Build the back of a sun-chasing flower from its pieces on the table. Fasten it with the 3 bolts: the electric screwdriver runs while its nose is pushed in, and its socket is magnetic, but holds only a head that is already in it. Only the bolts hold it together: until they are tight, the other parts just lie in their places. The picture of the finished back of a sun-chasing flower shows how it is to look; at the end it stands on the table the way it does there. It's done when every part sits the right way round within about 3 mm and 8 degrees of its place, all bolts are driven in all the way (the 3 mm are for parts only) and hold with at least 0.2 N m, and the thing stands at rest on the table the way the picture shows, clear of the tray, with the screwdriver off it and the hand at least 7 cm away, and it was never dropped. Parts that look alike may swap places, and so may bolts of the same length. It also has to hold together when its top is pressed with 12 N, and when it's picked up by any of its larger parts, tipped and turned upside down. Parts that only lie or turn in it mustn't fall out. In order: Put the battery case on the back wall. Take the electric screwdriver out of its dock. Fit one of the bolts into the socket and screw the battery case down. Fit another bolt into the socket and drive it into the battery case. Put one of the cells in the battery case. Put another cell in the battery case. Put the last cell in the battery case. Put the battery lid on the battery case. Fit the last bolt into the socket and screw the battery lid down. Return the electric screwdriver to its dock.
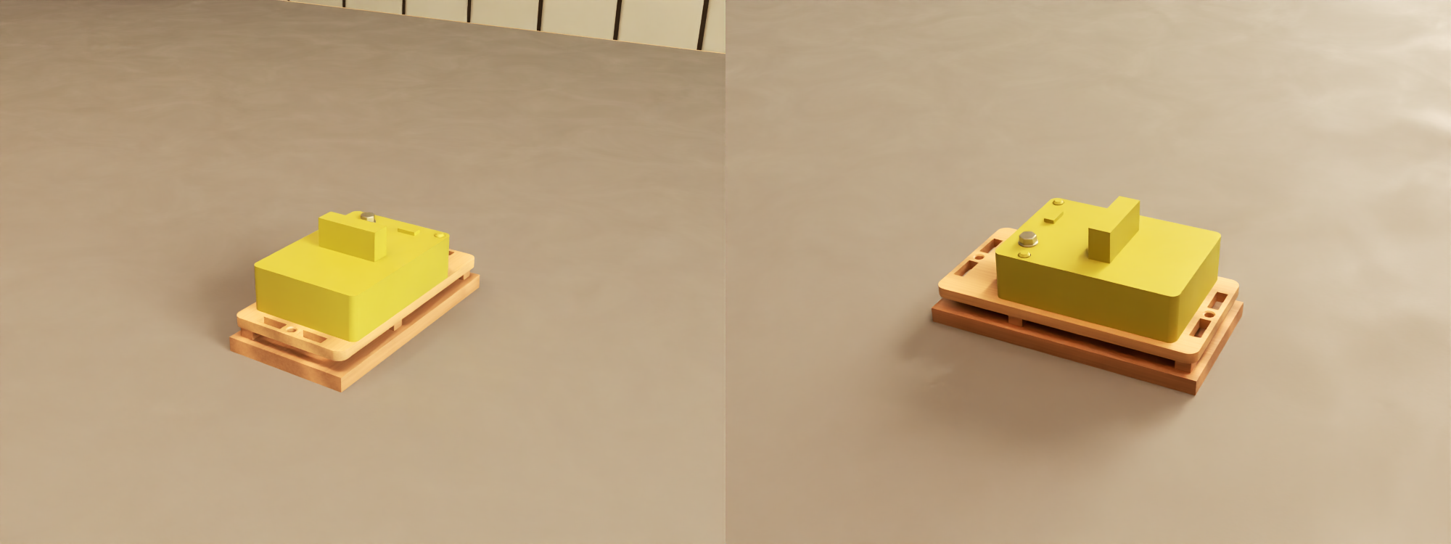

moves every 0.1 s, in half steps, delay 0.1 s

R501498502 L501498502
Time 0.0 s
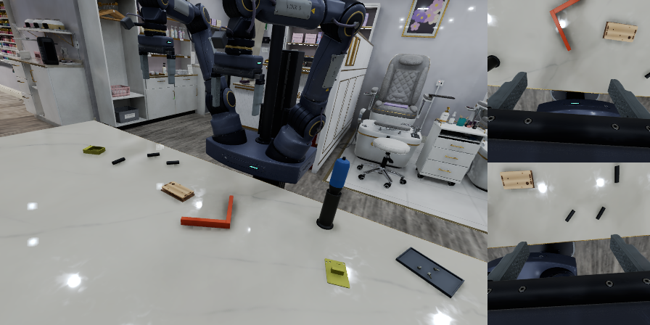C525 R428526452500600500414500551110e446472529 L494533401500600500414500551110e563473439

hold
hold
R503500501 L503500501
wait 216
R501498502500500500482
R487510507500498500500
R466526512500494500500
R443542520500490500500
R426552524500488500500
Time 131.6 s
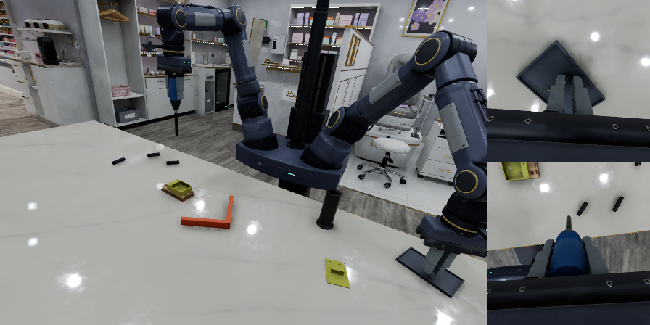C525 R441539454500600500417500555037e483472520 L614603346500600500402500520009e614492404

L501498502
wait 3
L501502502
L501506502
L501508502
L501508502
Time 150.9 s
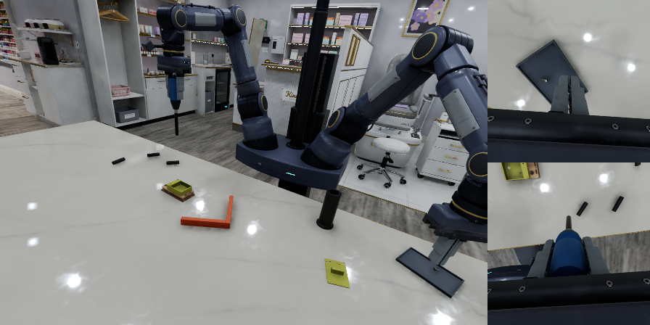C525 R441539454500600500417500555037e483472520 L608592344495600502400495505002e613488407

L395496526514478516500
L391498528516478516500
L390498526516478516500
L388498526516478516500
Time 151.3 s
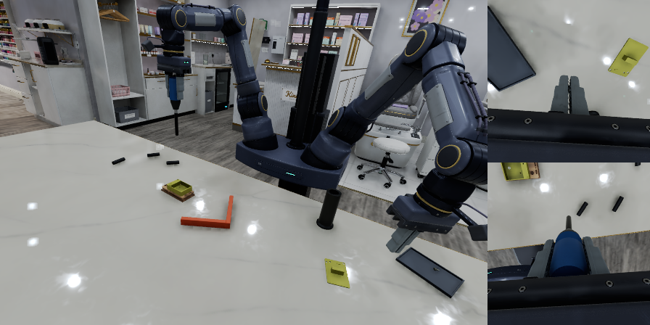C525 R441539454500600500417500555037e483472520 L586592349483598511402485489002e608488406

L394498529516480516500
L391498534518480515500
L392498536520478514500
L396498536519480512500
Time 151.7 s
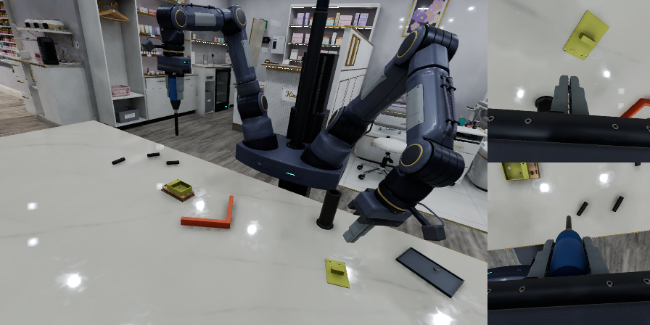C525 R441539454500600500417500555037e483472520 L563591355471594520407477472002e602490403

L395498539519480512500
L396498543519480512500
L395498545521480512500
L400500546521482512500
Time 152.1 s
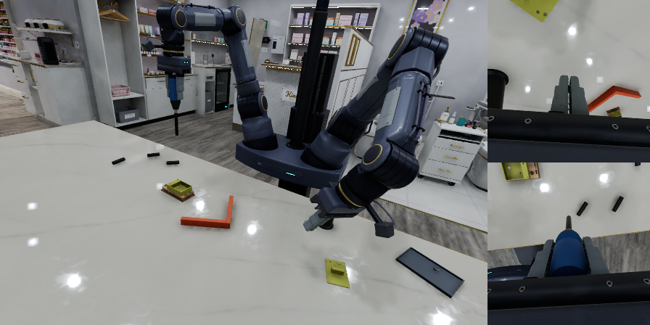C525 R441539454500600500417500555037e483472520 L541591363460587528414475455002e596492401

R504498494499500498500 L402500547521482512500
R508504476495500493500 L399502550523482511500
R516510454492500488500 L402500552523482511500
R523518433488500483500 L402502552523482511500
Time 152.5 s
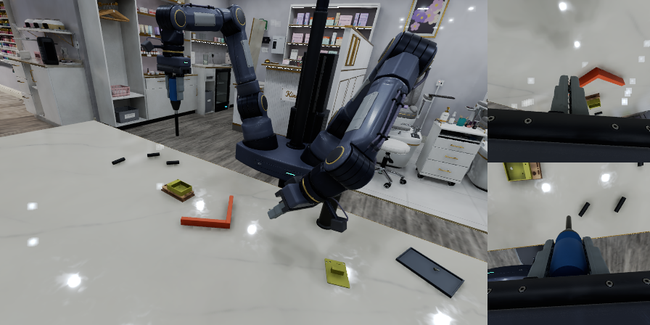C525 R442540452502600499417502555037e482472519 L520592372450579535423477440002e589495398

R530520417486500479500 L406500552522484509500
R531524407484500478500 L404498553524484508500
R532524404484502478500 L403496551524484508500
R532524404483502476500 L403498549527484510500
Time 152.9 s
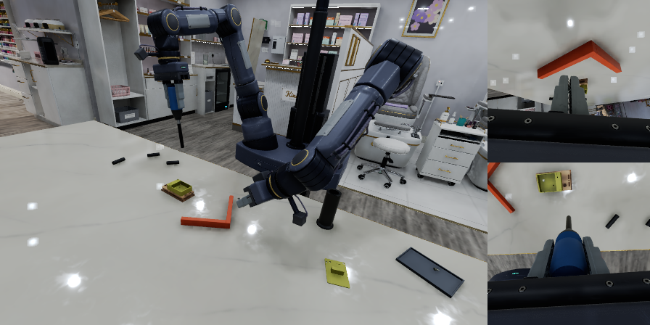C525 R447545435515598490418518554037e478474508 L500592383441569541432484428002e581500396

R533524406483500476500 L405500548526486508500
R530524411484500478500 L413504548524488508500
R527526425487500481500 L427508545520490508500
R524528449492502488500 L447512536517492505500
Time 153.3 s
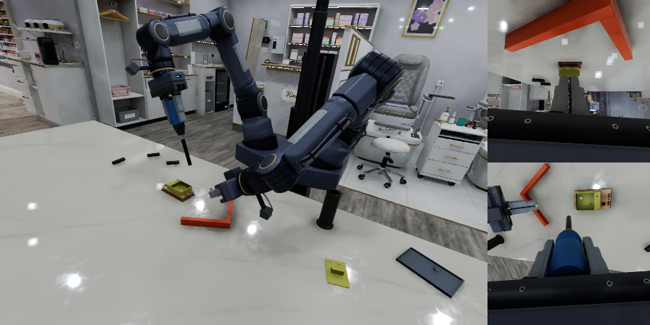C525 R453550416531593480423537552037e472478495 L480593393433558546440495420002e572507394

R520530472 L466510525511494502500
R517528488497500499500 L486504514
R514522493
R508510497 L502498499
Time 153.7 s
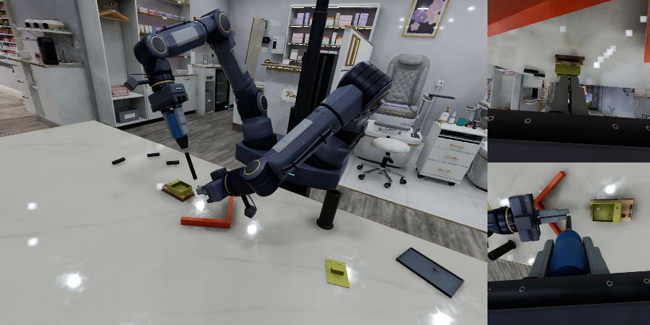C525 R457557408536590476425543551037e470481490 L472595398430552548444501417002e568512392

hold
hold
L503498501
hold
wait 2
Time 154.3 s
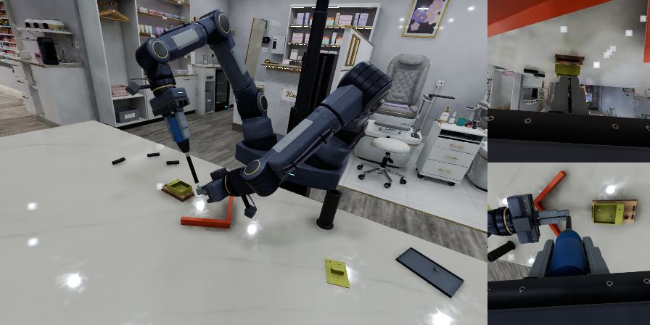C525 R458559407536590476425544550037e470481489 L472595398430552548444500417002e568512392

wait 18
R503498501
R503500501
R504504499
R504506499
R506506498
R504504501
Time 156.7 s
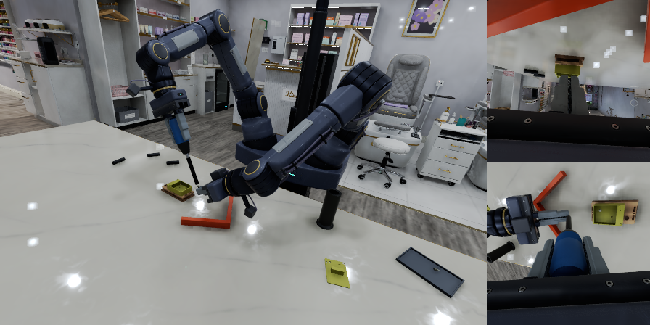C525 R458560407536590476425544550037e469482488 L472595398430552548444500417002e568512392

R504504501
R504502501
R504504499 L501496502
R504504499
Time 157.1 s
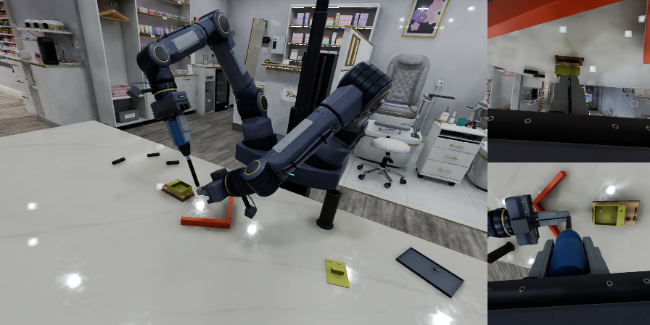C525 R459561407536590476425544550037e469482488 L472595398430552548444500417002e568512392

R504506501
R506506500
R506506500
R506508500
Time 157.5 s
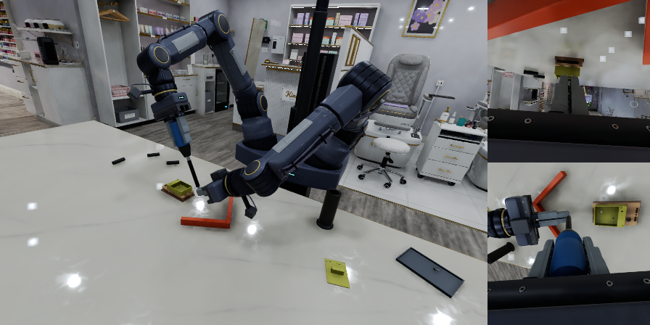C525 R459562406536590475426544550037e469482488 L472595398430553548444500417002e567512392

R506508500
R506508500
R506508500
R508510497
